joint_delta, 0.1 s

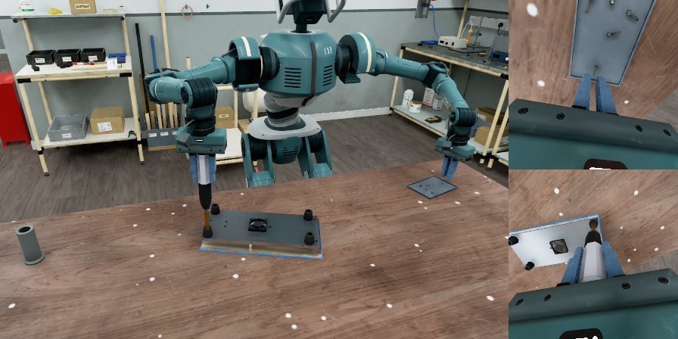R joints 83 63 -71 80 -95 102 36, 495 -434 215, 0 0 -100, -35 -94 0, 29. L joints 35 76 -51 102 -104 78 -54, 389 427 39, 0 -1 -100, -97 -22 0, 10. Torso joints 361. Base. Camera 1293 -551 656, -85 26 -47, 29 96 1

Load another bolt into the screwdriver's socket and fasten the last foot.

R496501498502497495500471 L501499500500500501500500
